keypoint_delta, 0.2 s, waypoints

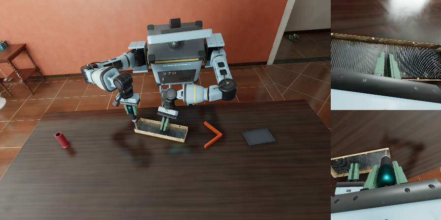R -242 720 744, 1 100 -1, -96 1 27, 34. L -79 858 731, -31 70 -65, -90 0 44, 9. Base. Camera 887, -6 69 72, 100 8 0

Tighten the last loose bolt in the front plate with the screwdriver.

R500505499485500505512499497 L500505499497502503505502499
